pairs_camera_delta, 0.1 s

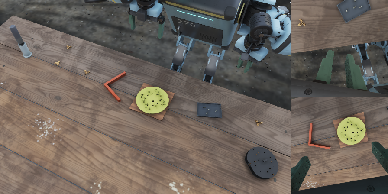R 5 -263 1036, 2 58 81, 90 35 -27, 110. L 395 -120 1060, 2 57 82, -68 -59 44, 22. Base. Camera 1068, -3 -58 -82

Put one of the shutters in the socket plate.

R: position x=+0 y=+0 z=+0 | L: position x=+27 y=+42 z=+21 rotation rx=-0.3 ry=+4.9 rz=+6.9 | base forward=+0 left=+0 turn_left=+0.0
